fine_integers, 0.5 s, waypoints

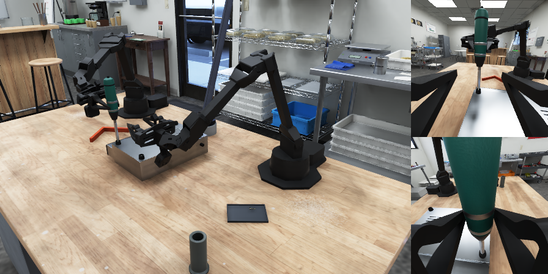R 422 -41 224, -10 94 -32, 99 11 -1, 37. L 410 91 192, 9 -99 7, -100 -9 -1, 66. Camera 943 953 587, -64 -65 -41, -71 71 -2
42193,-4085,22444,-13551,-14964,-9619,3705,41044,9122,19177,12223,-11204,13167,6600

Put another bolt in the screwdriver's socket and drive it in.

42235,-4080,22472,-13480,-15029,-9714,2683,41047,9114,19175,12233,-11199,13159,6600
